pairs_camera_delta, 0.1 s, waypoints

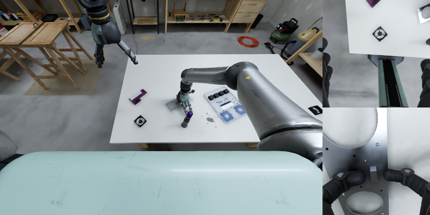R 166 -30 892, 2 53 85, 49 73 -47, 22, tips 0 -23 129, 23 102 130, 0 17 131, -23 103 129. L -188 -201 465, 0 50 87, 100 0 0, 126, tips 0 76 145, 23 -74 147, 0 -74 147, -23 -74 147. Base. Head 0 60. Camera 771, 0 -49 -87

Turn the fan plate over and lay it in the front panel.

R: position x=+0 y=+0 z=+0 rotation rx=+0.1 ry=+0.3 rz=+0.4 grip=-5 thumb thumb_x=+0 thumb_y=+3 thumb_z=+0 index index_x=+0 index_y=+1 index_z=+0 middle middle_x=+0 middle_y=-4 middle_z=+0 ring ring_x=+0 ring_y=+0 ring_z=+0 | L: position x=+0 y=+0 z=+0 | base forward=+0 left=+1 turn_left=+0.0 | head pan=+0.0 tilt=-0.2
